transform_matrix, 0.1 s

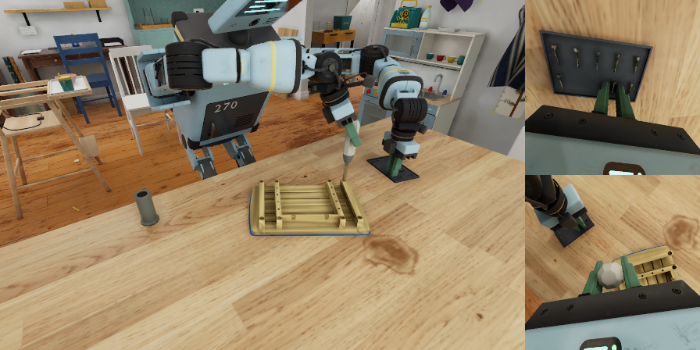R 595 91 180, 32 39 -86, 78 -63 0, 30. L 616 289 15, 0 0 -100, 93 -37 0, 13. Base. Camera 1020 -490 506, -70 46 -55, 56 83 -1
right matrix: 0.540 0.780 0.317 0.595 0.676 -0.626 0.389 0.091 0.502 0.004 -0.865 0.180; gripper: 0.030
left matrix: 0.369 0.930 0.001 0.616 0.930 -0.369 0.002 0.289 0.002 0.000 -1.000 0.015; gripper: 0.013
base: 0.000 0.000 0.000

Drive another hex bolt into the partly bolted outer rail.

right matrix: 0.543 0.779 0.314 0.595 0.674 -0.627 0.392 0.091 0.502 -0.002 -0.865 0.174; gripper: 0.000
left matrix: 0.369 0.930 0.000 0.617 0.930 -0.369 0.003 0.290 0.003 -0.001 -1.000 0.014
